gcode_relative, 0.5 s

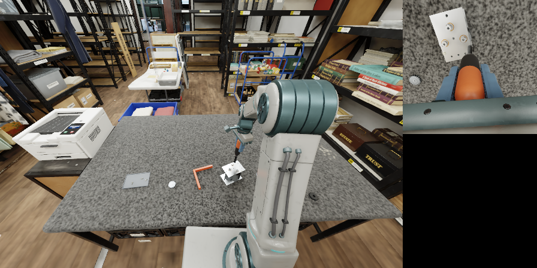R 517 -36 230, 0 0 -100, 95 31 0, 32. Base. Camera 7 153 765, 75 2 -66, 3 -100 0

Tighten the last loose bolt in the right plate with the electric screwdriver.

G91 G1 X0.0 Y0.0 Z-0.9 A0.0 B0.0 C0.0 S21.5
